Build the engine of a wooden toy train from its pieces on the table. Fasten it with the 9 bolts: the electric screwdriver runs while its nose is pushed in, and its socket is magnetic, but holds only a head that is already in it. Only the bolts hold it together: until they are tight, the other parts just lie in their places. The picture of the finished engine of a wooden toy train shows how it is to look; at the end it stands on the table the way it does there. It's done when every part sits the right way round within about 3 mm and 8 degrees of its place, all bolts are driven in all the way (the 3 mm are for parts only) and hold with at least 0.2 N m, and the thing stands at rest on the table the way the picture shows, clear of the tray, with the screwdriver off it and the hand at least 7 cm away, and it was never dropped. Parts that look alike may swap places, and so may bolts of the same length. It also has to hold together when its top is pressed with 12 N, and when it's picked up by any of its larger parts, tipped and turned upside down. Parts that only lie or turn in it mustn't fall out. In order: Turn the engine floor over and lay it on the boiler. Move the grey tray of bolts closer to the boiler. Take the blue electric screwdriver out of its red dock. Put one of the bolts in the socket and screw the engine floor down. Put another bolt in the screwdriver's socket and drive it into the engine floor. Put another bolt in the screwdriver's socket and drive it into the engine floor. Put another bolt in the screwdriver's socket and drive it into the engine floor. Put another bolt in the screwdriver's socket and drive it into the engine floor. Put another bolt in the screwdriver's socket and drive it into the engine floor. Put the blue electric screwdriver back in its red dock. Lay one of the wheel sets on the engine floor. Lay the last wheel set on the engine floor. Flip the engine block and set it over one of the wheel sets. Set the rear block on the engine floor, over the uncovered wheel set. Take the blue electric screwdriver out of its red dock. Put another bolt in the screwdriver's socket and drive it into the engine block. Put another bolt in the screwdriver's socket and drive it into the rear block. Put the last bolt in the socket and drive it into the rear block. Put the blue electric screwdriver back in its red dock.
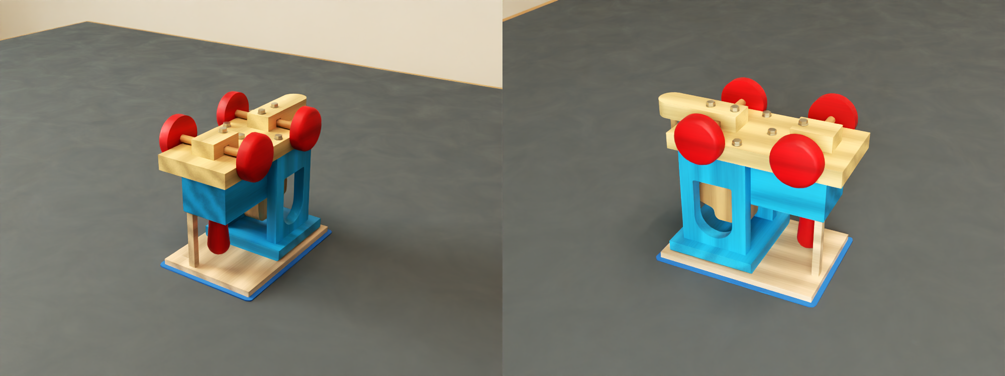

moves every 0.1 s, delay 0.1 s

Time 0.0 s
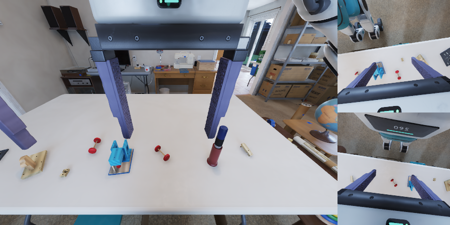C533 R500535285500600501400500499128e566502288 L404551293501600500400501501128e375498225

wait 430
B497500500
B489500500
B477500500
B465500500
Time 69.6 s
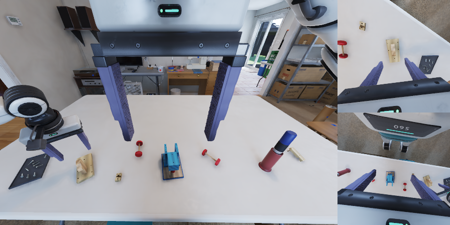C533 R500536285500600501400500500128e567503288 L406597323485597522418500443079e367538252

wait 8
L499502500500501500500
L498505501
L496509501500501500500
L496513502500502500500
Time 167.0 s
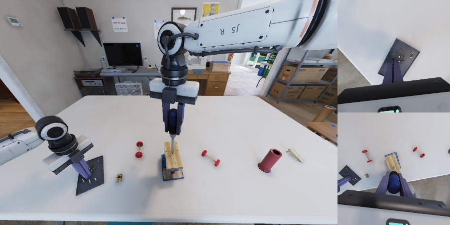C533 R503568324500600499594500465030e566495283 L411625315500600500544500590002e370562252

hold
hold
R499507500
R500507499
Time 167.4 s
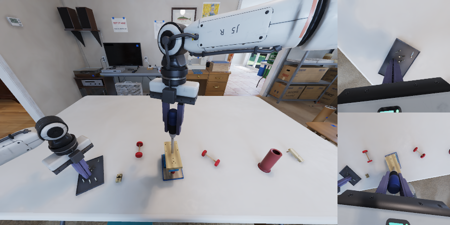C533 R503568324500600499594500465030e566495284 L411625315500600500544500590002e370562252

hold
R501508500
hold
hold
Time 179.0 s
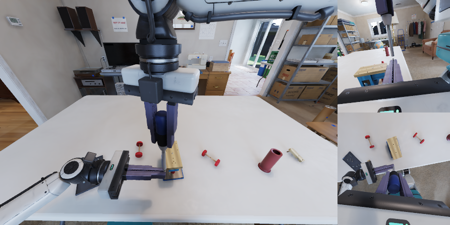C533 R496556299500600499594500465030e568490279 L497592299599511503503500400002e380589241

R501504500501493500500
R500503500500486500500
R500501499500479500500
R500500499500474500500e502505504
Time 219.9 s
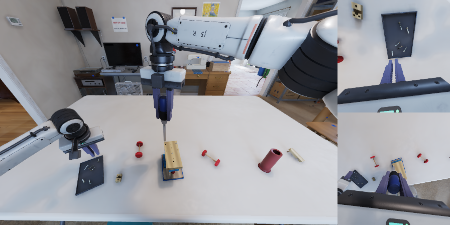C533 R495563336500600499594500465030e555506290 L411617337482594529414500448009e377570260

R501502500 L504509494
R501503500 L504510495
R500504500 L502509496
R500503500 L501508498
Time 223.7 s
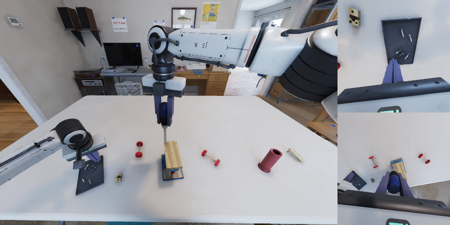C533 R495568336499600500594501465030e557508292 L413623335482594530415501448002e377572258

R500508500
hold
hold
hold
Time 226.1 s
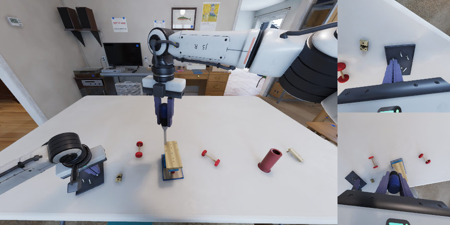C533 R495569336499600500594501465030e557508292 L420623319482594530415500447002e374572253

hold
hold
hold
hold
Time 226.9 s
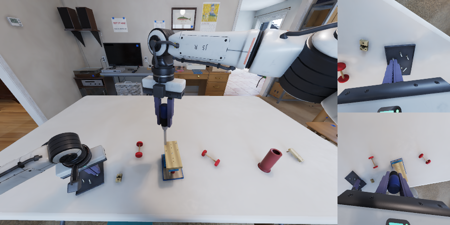C533 R495570336499600500594501466030e557508292 L420623319482594530415501447005e374572253

hold
hold
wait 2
L499501501
L499499501
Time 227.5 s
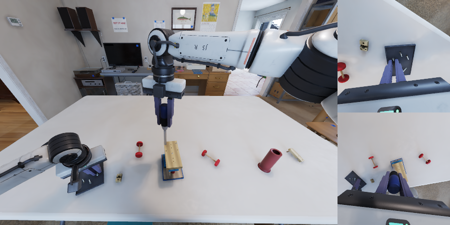C533 R495570336499600500594501465030e557508292 L420623319482594530415501448010e374572253

L499495501498500499500
L500491502495500497503
L499491503489500493503
L498492504484500490503
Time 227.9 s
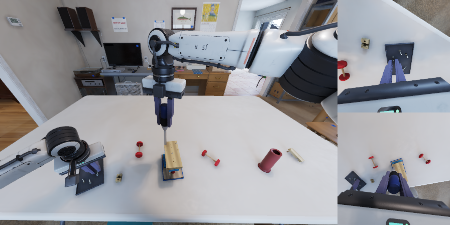C533 R495570336499600500594501465030e557508292 L420620320487597522415500447011e375571255

L497493505484500490503e505494515
L498494505486500491496e504491514
L497495504491500494500
L498497503496500497500e500493505
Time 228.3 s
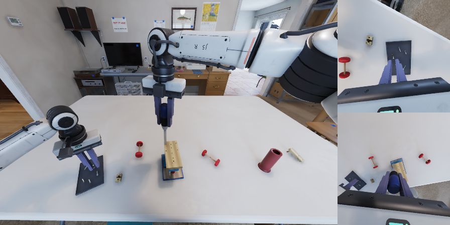C533 R495570336499600500594500465030e557508292 L418617321500600502415501447014e377568261

L499499502499500499505
hold
R500507500
hold
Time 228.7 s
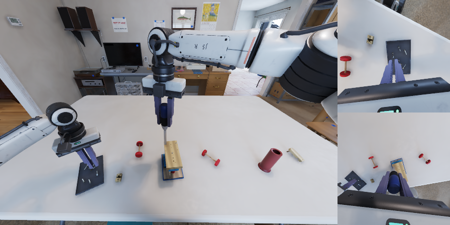C533 R495569336499600500594500465030e557508292 L418616322501600501415501447009e376566261

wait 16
L501501500
L501502499
L502505497
L503508495
L504509494499499501500
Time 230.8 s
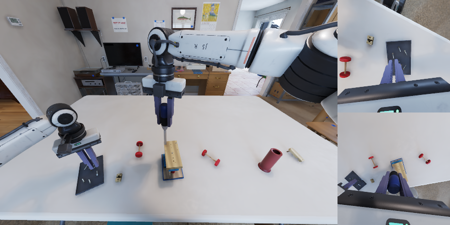C533 R495569336499600500594500465030e557508292 L419618321501600501415501447009e376567260

L503510494
L502510496500500500500
L501509499
L500508500
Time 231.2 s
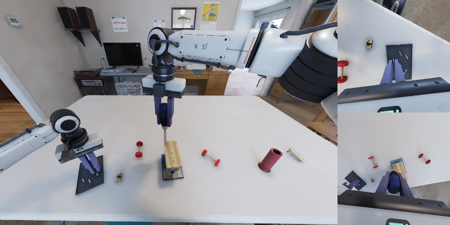C533 R495569336499600500594500465030e557508292 L420622319500600501415501447009e376568259

L500506500
L500504501
L500502501
hold
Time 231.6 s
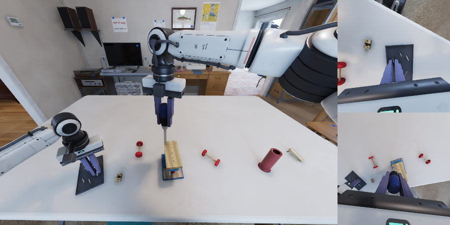C533 R495569336499600500594500465030e557508292 L420624319500600501415501447009e376569259

L500501500500500500491
hold
hold
hold
hold
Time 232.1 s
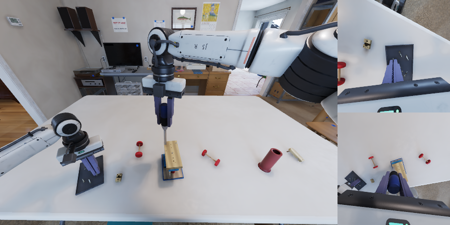C533 R495569336499600500594500465030e557508292 L420624318500600501415501447002e376569259

hold
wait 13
L500499501
L500497501
L503492501
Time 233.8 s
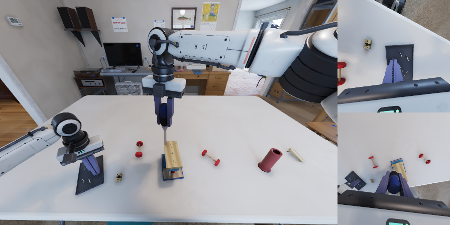C533 R495569336499600500594500465030e557508292 L420623319500600501415501447002e376569259

L508485501500498499500
L518482502500494495500
L531482505500488489500
L542481507500482484500
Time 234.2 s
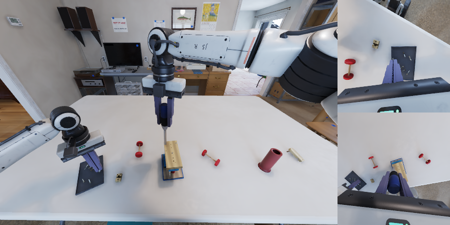C533 R495569336499600500594500465030e557508292 L428616319508600502421508439002e378569262

L548479507500478480500
L551479507499476477500
L551479507496476476500e505509500
L551479507494477476500
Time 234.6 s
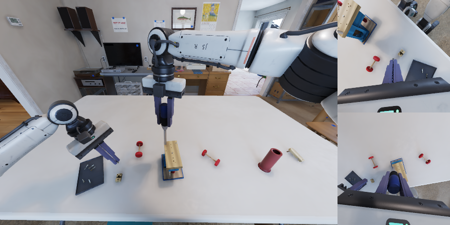C533 R495569336499600500594500465030e557508292 L450607322538592507453526416002e381573264

L551479507493478476500
L550478507491479475500
L550478507489480474500
L549479506487481475500
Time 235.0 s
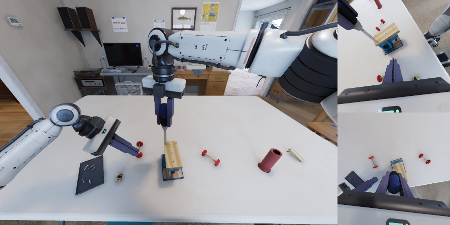C533 R495569336499600500594500465030e557508292 L473597325566574512493523403002e386580264

L547479505486483476500
L542483505488486478500
L537492506491490484500
L529502507495495490500
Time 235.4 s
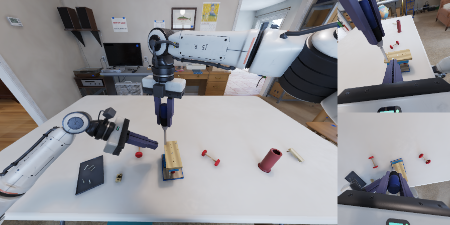C533 R495569336499600500594500465030e557508292 L492590327583553517518503402002e393588264

L522511506498498496500
L514514504
L507512503
L503509501500500500500
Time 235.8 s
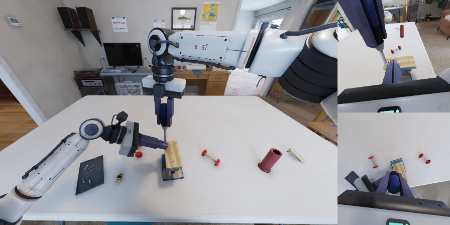C533 R495569336499600500594500465030e557508292 L498594329585550517519501402002e397592265

L501507501
L500506501
L500504501
L500502500
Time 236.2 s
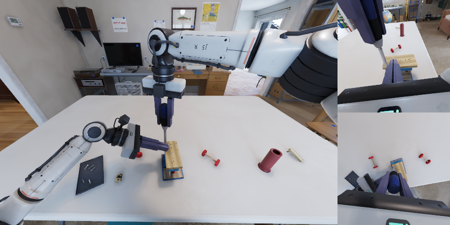C533 R495569336499600500594500465030e557508292 L499596329585550517520501402002e398593264

hold
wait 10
R500505500
R501502500
R501497500
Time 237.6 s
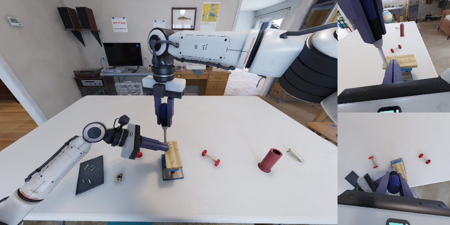C533 R495569336499600500594501465030e557508292 L499596329585550517520501402002e398593264

R500490499
R500482499 L500500500
R500472499 L498496500500500500500
R500471498 L496491500500500499500
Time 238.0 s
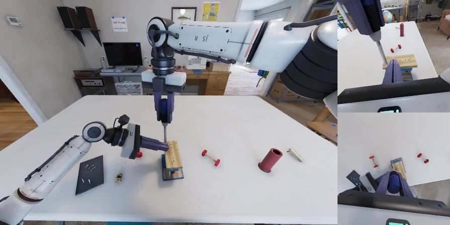C533 R495562335500600499594500465030e555506290 L498596329585550517519500402002e397592264

R500476493 L493488498501502496500
R500483485 L490488494501503493500
R500490477 L491492485501504491500
R500495471 L496496476501505489500
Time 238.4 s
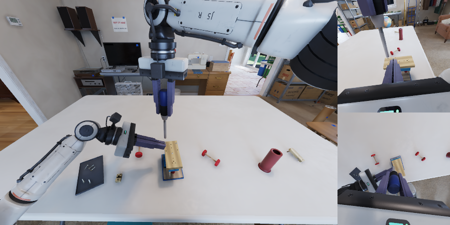C533 R495554329500600500594500465030e557501288 L495591326590542514516500401002e395593260

R501497468 L501500470501505489500
R501498466 L503502468501505489500
R501499467 L505502467501505489500
R501499468 L505502467501504488500
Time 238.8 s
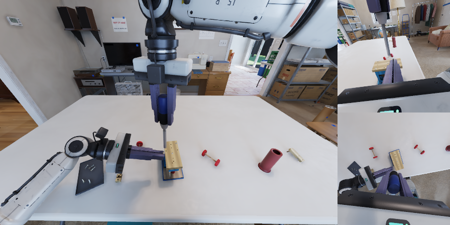C533 R496553315500600500594500465030e564497285 L496591312596526508509500400002e393599246

R500498469 L505501469501504489500
R500498470 L504500473501504491500
R500498475 L502500481500503494500
R501499482 L501501490500502497500
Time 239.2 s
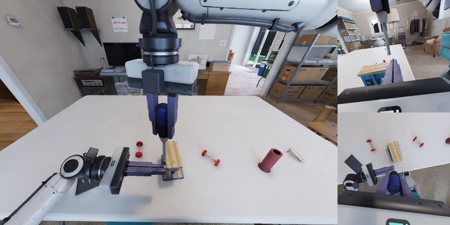C533 R496553302500600500594500465030e568494282 L497591301599512504504500400002e394604235

R501500491
R500500497 L500501499
hold
L500500500
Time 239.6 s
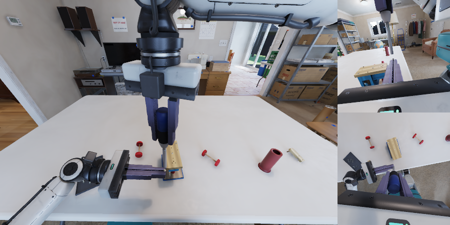C533 R496553300500600499594500465030e569494282 L497592300599512503503500400002e394604235

hold
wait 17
R500502500
R500505499
R500507499
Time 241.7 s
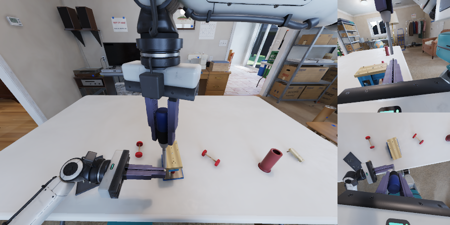C533 R496554300500600499594500465030e569494282 L497592300599512503503500400002e394604235

R500507499
R500506500500497500500
R500505500500493500500
R500503500500485500500
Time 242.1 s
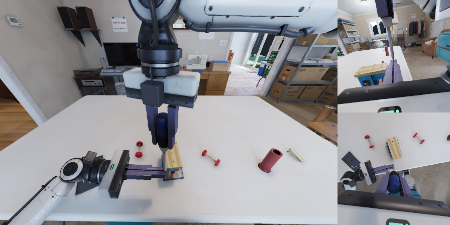C533 R496557299500600499595500468030e569496283 L497592300599512503503500400002e394604235

R500501499500477500500 L500499500500500499500
R501500499500473500500
R501500499500472500500
R502500500500472500500
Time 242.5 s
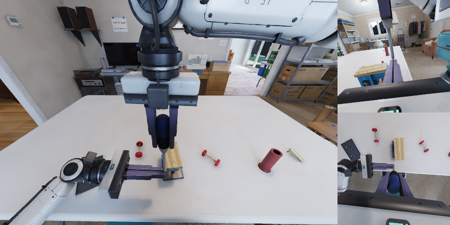C533 R496557299500600500600500503030e570499285 L497592300599511503503500400002e394604235

R501501500500472500500
R501500500500472499500
R500500501499472499500
R500500501500472500500
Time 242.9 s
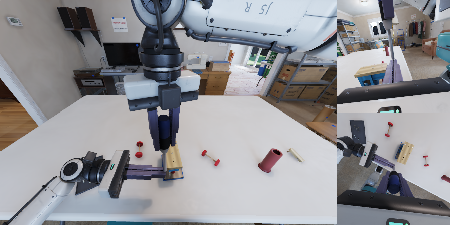C533 R496557299500600500590500544030e570503288 L497591300599511503503500400002e394604235

R500500500500474500500
R500499499500488500500
R499499499500505500500
R499500499500518500500
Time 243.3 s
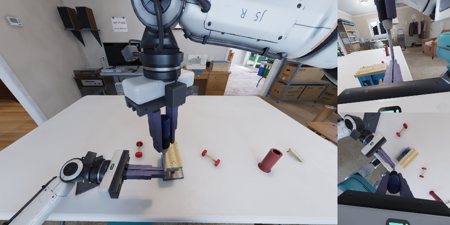C533 R496558299500600500575500566030e570504289 L497592300599511503503500400001e394604235

R500500499500525500500e500490494
R500499500500528500500
R500499500499529500500
R500499500500528500500
